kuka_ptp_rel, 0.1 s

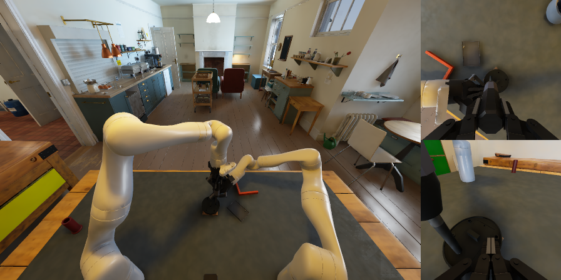R joints -22 81 -61 89 8 50 102, 444 -15 55, -42 74 -52, 87 50 1, 0. L joints 38 29 -14 81 7 71 -94, 394 -33 247, 0 0 -100, -66 75 0, 32. Camera -72 0 843, 82 0 -58, 0 -100 0

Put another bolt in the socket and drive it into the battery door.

L: PTP_REL {A1 0.01, A2 0.08, A3 0.02, A4 0.16, A5 0.02, A6 -0.24, A7 -0.02}
L: GRIP(21.7)
